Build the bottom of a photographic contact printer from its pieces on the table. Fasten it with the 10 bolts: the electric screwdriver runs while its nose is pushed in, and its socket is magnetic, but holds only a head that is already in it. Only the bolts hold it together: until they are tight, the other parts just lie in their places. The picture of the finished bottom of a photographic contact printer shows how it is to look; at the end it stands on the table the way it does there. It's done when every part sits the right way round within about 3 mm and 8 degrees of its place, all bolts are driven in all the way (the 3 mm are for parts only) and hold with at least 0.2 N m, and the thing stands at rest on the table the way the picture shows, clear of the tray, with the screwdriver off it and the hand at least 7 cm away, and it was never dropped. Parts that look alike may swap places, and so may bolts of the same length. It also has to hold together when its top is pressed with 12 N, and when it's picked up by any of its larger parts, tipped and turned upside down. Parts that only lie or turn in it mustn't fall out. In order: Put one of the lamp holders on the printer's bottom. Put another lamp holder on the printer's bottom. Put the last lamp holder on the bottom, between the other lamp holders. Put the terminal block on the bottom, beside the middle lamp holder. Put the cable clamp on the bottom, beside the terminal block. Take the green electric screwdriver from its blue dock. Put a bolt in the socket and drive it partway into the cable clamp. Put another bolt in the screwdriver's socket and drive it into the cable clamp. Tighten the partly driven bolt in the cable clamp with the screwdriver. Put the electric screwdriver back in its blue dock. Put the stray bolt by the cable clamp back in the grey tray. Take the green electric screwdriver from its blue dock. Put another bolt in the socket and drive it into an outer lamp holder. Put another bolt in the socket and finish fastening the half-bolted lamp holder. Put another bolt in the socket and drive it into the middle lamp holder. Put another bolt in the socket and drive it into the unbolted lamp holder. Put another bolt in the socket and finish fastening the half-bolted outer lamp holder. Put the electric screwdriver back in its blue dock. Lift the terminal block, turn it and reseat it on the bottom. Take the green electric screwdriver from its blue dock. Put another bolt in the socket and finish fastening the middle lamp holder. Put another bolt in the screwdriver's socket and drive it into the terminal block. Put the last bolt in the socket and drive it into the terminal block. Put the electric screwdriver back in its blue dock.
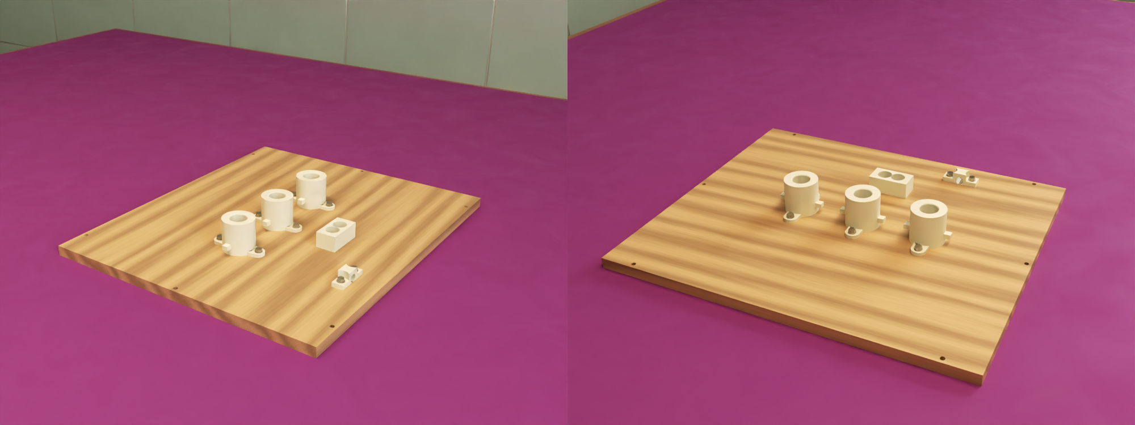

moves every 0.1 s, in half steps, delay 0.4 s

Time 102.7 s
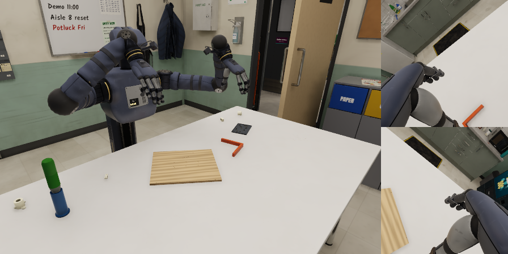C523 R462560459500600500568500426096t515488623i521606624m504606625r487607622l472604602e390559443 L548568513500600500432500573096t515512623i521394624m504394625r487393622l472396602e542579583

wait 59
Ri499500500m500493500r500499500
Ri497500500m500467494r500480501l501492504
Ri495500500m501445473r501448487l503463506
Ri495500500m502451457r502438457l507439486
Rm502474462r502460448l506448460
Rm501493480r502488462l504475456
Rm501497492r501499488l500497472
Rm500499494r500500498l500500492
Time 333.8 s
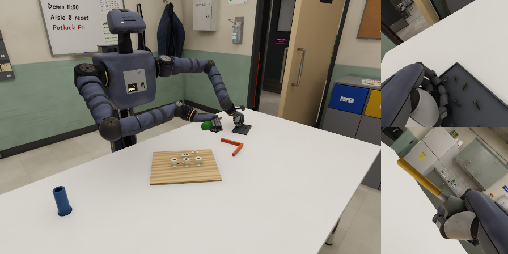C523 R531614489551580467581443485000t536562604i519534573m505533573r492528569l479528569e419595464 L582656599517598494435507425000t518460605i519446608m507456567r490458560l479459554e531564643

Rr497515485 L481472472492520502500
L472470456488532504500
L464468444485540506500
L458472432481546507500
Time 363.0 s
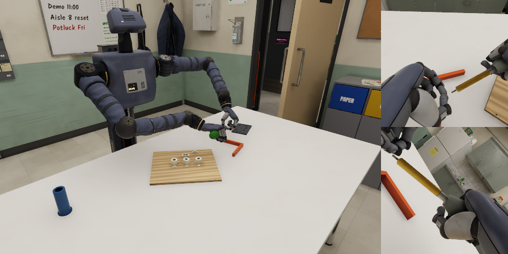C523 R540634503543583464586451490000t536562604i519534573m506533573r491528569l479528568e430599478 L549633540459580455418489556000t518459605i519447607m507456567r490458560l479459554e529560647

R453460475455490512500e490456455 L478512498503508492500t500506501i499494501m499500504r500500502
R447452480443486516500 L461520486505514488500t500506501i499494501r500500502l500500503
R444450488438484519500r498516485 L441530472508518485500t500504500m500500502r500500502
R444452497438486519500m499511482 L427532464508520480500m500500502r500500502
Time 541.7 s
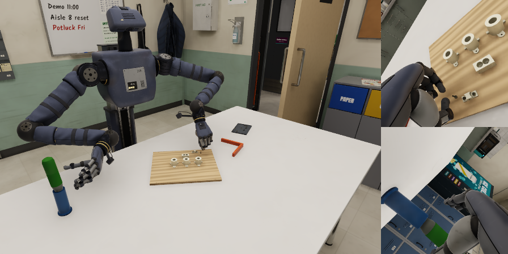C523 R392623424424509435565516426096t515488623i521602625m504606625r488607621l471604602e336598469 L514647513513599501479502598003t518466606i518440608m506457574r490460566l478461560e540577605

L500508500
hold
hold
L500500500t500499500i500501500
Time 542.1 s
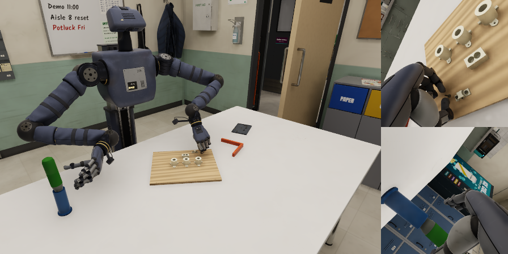C523 R392623425424509435565516426096t515488623i521602625m504606625r488607621l471604602e336598469 L513651513521598504479500598003t518466606i518440608m506457574r490460566l478461560e539580601

Lt500497499i500503499m500500498r500500498l501500498
Lm500500497r500500497l501500497
Lm500500497
Li500501499m500500497r500500497l500500498
Lt500499500i500501500m500500497l500499498
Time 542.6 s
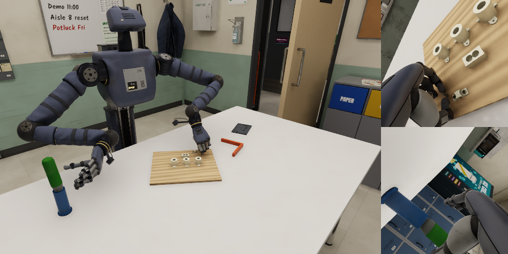C523 R392623425424509435565516426096t515488623i521602625m504606625r488607621l471604602e336598469 L513652513521598504479500598003t518466606i518440608m506457574r490460566l478461560e539581601

Lt500499500i500501500m500500497r500499498
Lt500499500i500501500r499499498l500499498
Lt500499500i500502500m500499498
Lt500499500
Lt500499500
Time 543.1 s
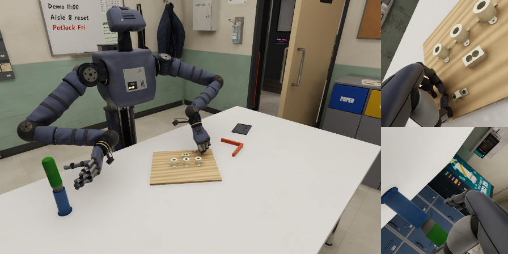C523 R392623424424509435565516426096t515488623i521602625m504606625r488607621l471604602e336598469 L513652513521598504479500598000t518463605i519443607m506457569r491460561l479461556e539581601

Lt500498500r500499500
Li500501499
Li500502499
Lt500499499
hold
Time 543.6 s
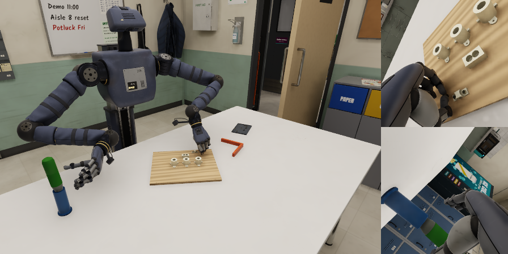C523 R392623424424509435565516426096t515488623i521603625m504606625r488607621l471604602e336598469 L513652513521598504479500598000t518462605i519445607m507456566r490459560l478460554e539581601

L500498500t500498499i500501500
L500494500
L500488500
L500480500t500499500i500502499
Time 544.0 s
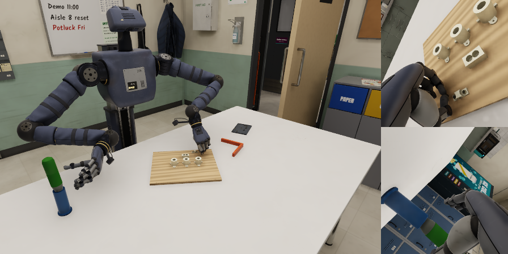C523 R392623424424509435565516426096t515488623i521603625m504606625r488607621l471604602e336598469 L513652513521598504479500598000t518461605i519445607m507456566r490458560l478460554e539581601

L500476500
L502476499e507484496
L500482500
hold
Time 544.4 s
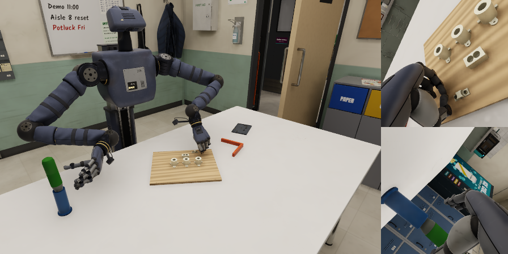C523 R392623424424509435565516426096t515488623i521603625m504606625r488607621l471604602e336598469 L513651513521598504479500598000t518460605i519445607m507456566r490458560l478460554e539580601

L500498500
hold
hold
hold
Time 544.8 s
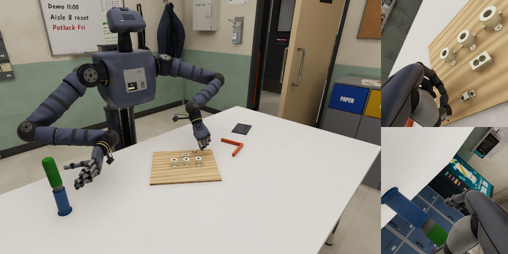C523 R392623425424509435565516426096t515488623i521603625m504606625r488607621l471604602e336598469 L513647513521598504479501598000t518460605i519446607m507456566r490458560l478460554e541578601

hold
hold
hold
hold
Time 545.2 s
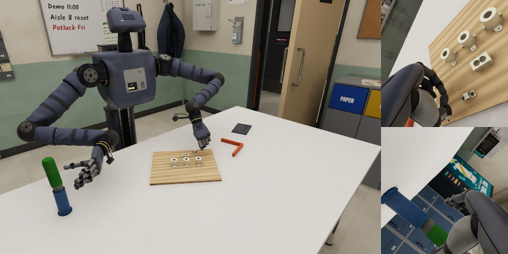C523 R392623424424509435565516426096t515488623i521603625m504606625r488607621l471604602e336598468 L513646513521598504479500598000t518460605i519446607m507456566r490458560l478460554e541578601

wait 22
Lt501498500
hold
L500498500t501498499
L503492501500498500500
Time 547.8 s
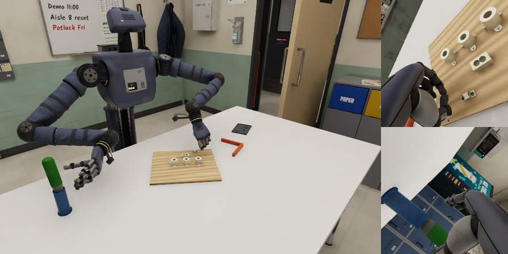C523 R392623424424509435565516426096t515488623i521604625m504606625r488607621l471604602e336598469 L513646513521598504479500598000t518460605i519446607m507456566r490458560l478460554e541578601

L506484503500496500500
L521478510496488502500
L536478517492480506500
L556484530489470510500
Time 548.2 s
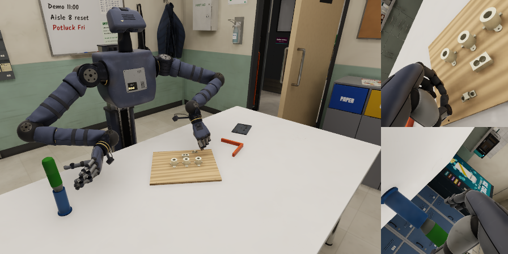C523 R392623424424509435565516426096t515488623i521604625m504606625r488607621l471604602e336598469 L513646513521598504479500598000t518460606i519446607m507456566r490458560l478460554e541578601

L573492541486460512500
L584498549482454514500e491484574
Re503494496 L587502554481452515500
L587504559482452514500
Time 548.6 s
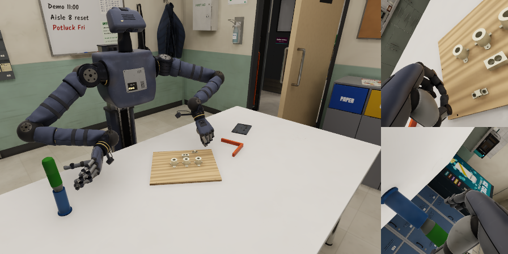C523 R392623424424509435565516426096t515488623i521604625m504606625r488607621l471604602e336598469 L519642516517598503468503595000t518460605i519446607m507456566r490458560l478460554e541576606

L584504562481452512500
L580508567480454513500
L575508571479456511500
L571508576480456510500
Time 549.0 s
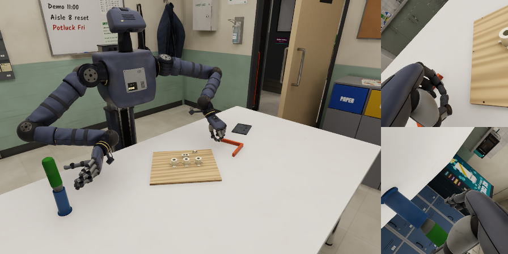C523 R392623424424509435565516426096t515488623i521604625m504606625r488607621l471604602e336598468 L536642526507600494438509578000t518460605i519446607m507456566r490458560l478460554e539572621

L568506579480456510500
L565506581480458510500
L559508584479460511500
L554508587478460509500
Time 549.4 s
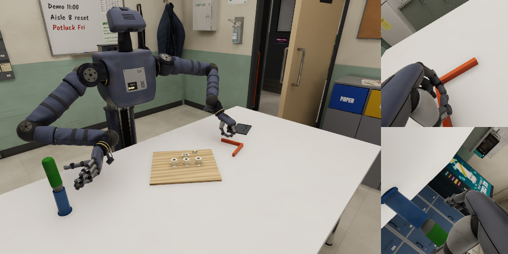C523 R392623425424509435565516426096t515488623i521604625m504606625r488607621l471604602e336597468 L553643540503598481415512551000t518460605i519446607m507456566r490458560l478460554e535569635

L548508588480462508500
L543508591480462508500
L539508592480462510500
L533506584482466509500
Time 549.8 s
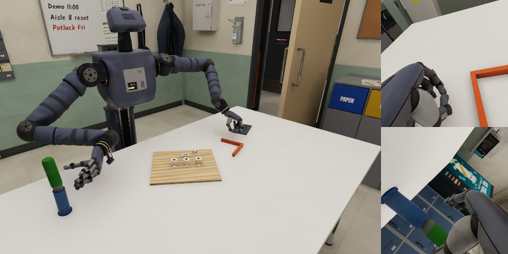C523 R392623424424509435565516426096t515488623i521604625m504606625r488607621l471604602e336597468 L566645557503594467403510521000t518460605i519446607m507456566r490458560l478460554e529563646

L524504573483472507500
L516504553488480504500
L511502535493486504500t500499500
L507500517
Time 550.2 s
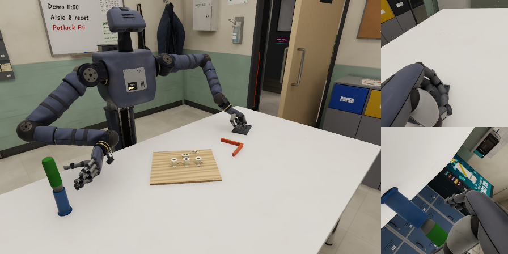C523 R392623425424509435565516426096t515488623i521604625m504606625r488607621l471604602e336597468 L576646576508589455400505492000t518460605i519446607m507456566r490458560l478460554e524556654

hold
Lt500498499
hold
hold
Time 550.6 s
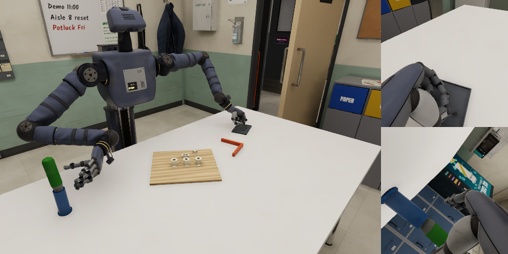C523 R392623425424509435565516426096t515488623i521604625m504606625r488607621l471604602e336597468 L579646586511585449402500479000t518460606i519446607m507456566r490458560l478460554e522552656

hold
hold
hold
hold
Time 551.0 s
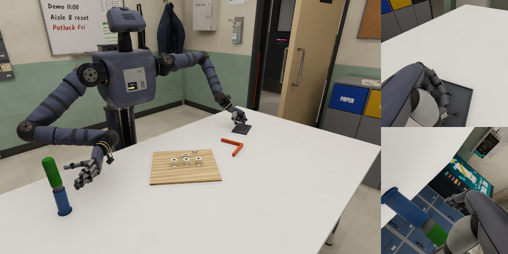C523 R392623425424509435565516426096t515488623i521604625m504606625r488607621l471604602e336597468 L579646586511585449402500478000t518460606i519446607m507456566r490458560l478460554e521552657

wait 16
Li500502500
hold
hold
hold
hold
hold
hold
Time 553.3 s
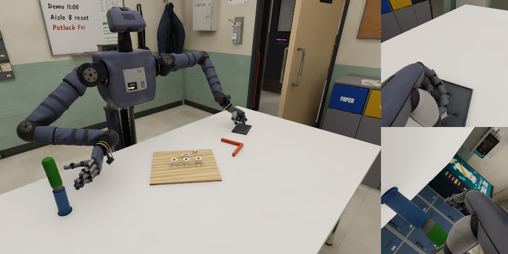C523 R392623425424509435565516426096t515488623i521604625m504606625r488607621l471604602e336597468 L579646586511585449402500479000t518460606i519446608m507456566r490458560l478460554e522552657

hold
L499504498
L499512498
L499522498
L499532498
L498530496i501503498
L499522498
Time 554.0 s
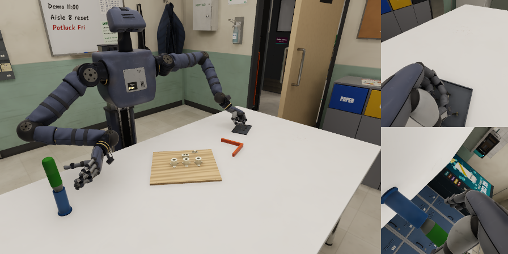C523 R392623425424509435565516426096t515488623i521604625m504606625r488607621l471604602e336597468 L579647586511585449402500479000t518460606i519446608m507456566r490458560l478460554e522552657

L500514500
L499510503i500502499
L499506503
L499504503
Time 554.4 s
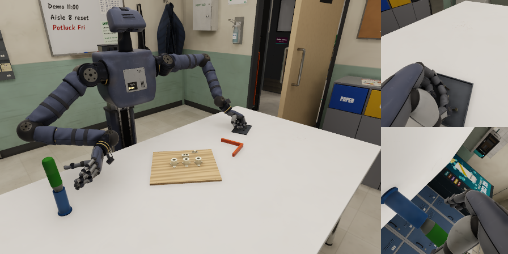C523 R393623425424509435565516426096t515488623i521604625m504606625r488607621l471604602e336597468 L579653585511585449402500479000t518460606i519446607m507456566r490458560l478460554e523555655

hold
hold
Lt500499500i500501500
Lt500501500i500499500
